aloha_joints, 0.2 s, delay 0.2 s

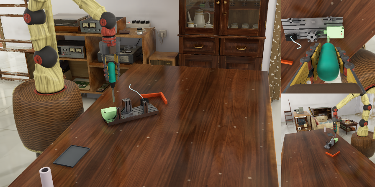R joints 11 -9 24 110 0 55 37, 453 -76 232, -1 0 -100, -74 -67 0, 36. Torso joints 117. Base. Camera 1085 -1554 809, -29 87 -39, 95 29 -4
[0.184, -0.150, 0.414, 1.915, -0.001, 0.966, 0.652, 0.27, 0.117, 0.000, 0.000, 0.000]

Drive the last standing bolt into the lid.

[0.183, -0.144, 0.426, 1.922, -0.002, 0.943, 0.656, 0.20, 0.117, 0.000, 0.000, 0.000]
